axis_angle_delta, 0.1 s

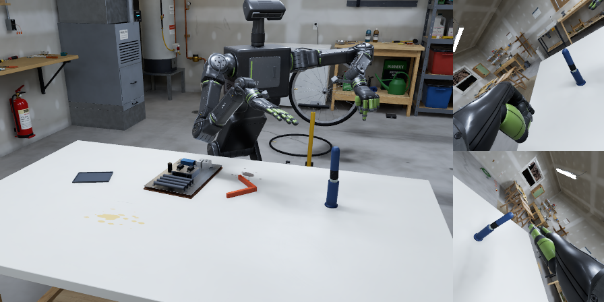R 548 -202 1018, 43 -10 -90, 84 41 35, 29, tips 55 104 74, 26 143 97, 4 153 102, -18 145 97, -40 123 85. L 522 240 1019, 32 -9 -94, -91 24 -34, 0, tips 21 -44 80, 17 -47 124, 6 -44 74, -10 -40 66, -22 -38 60. Base. Camera 1733 -898 1476, -86 37 -36, 40 92 0

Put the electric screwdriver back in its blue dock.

right position: -1.4 -1.9 0.0; rotation: 0.85 0.39 -0.36 8.4; gripper: 2.9; thumb: 0.0 0.0 0.0; index: 0.0 0.0 0.0; middle: 0.0 0.0 0.0; ring: 0.0 0.0 0.0; little: 0.0 0.0 0.0
left position: 0.0 0.0 0.0; thumb: 0.0 0.0 0.0; index: 0.0 0.0 0.0; middle: 0.0 0.0 0.1; ring: 0.0 0.0 0.0; little: 0.0 0.0 0.0
base: 0.0 0.0 0.0
